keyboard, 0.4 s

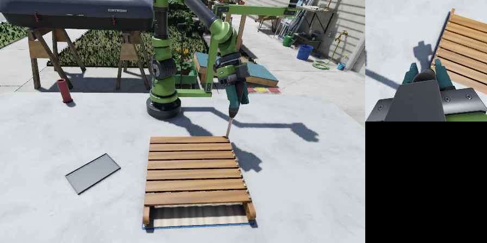R 203 332 563, 30 85 -44, -83 0 -56, 38. Camera 551, 3 60 80, 100 -5 0

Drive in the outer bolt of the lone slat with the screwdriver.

> a1 f1 s1 x38
